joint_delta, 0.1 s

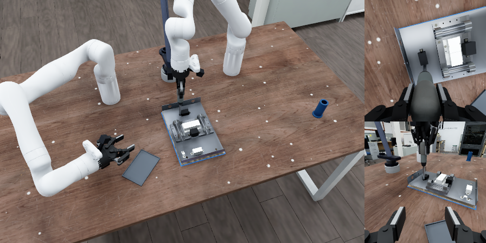R joints -50 80 -53 74 -3 95 124, 443 -325 130, -45 85 -26, 88 47 1, 60. L joints 99 35 61 102 -33 63 -103, 283 -41 176, 2 1 -100, 97 -24 1, 34. Camera 1131 -337 1096, -58 21 -78, 32 95 1

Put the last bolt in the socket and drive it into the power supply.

L498506497501498497500466
